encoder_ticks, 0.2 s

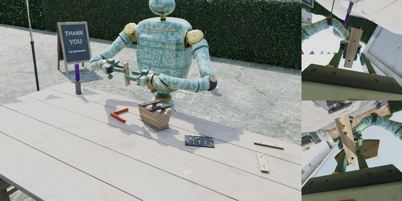R joints 44 33 -42 100 141 -58 -44, 470 -16 296, 0 100 0, -99 0 17, 30. L joints 43 36 -45 99 146 -57 -52, 467 24 270, 0 -100 0, 99 0 -17, 54. Torso joints 324. Base. Camera 1634 830 692, -80 -46 -38, -51 86 4
2545,2428,1575,3191,3649,1389,1544,30,2540,2458,1531,3175,3708,1402,1459,54,324,0,0,2048

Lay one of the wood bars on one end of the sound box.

2545,2428,1575,3191,3649,1389,1544,20,2544,2445,1523,3175,3691,1416,1463,54,324,0,0,2048
